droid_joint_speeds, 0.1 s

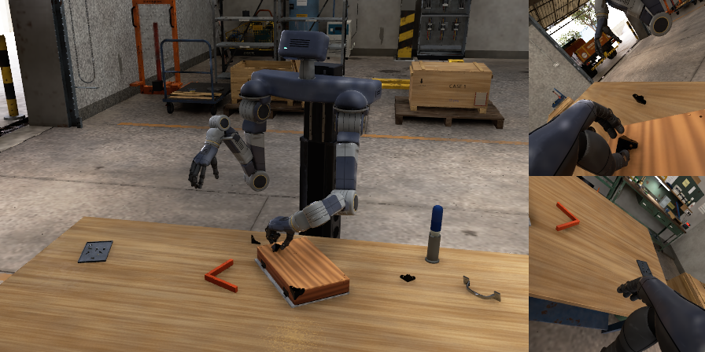R joints 15 5 20 142 21 -113 -22, 321 -283 169, 0 0 -100, 100 0 0, 96, tips 15 -12 123, 21 106 124, 4 106 125, -13 107 122, -28 104 102. L joints 19 38 -12 64 63 -111 -90, 485 139 82, -6 -29 -96, 15 94 -30, 25, tips 15 -27 124, 24 -67 125, 6 -67 125, -10 -40 66, -22 -39 60. Torso joints 557. Base. Camera 1891 978 946, -79 -50 -35, -53 85 -1

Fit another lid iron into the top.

[0.00, 0.00, 0.00, 0.00, 0.00, 0.00, 0.00, 0.00, 0.000, 0.000, 0.000, 0.000, 0.000, 0.000, 0.000, 0.000, 0.000, 0.000, 0.000, 0.000, 0.000, 0.000, 0.000, 0.01, -0.01, 0.00, -0.05, -0.02, 0.03, -0.06, 0.74, 0.000, 0.000, 0.000, 0.000, 0.000, 0.000, 0.000, 0.000, 0.000, 0.000, 0.000, 0.000, 0.000, 0.000, 0.000, 0.000, 0.000, 0.000, 0.00]
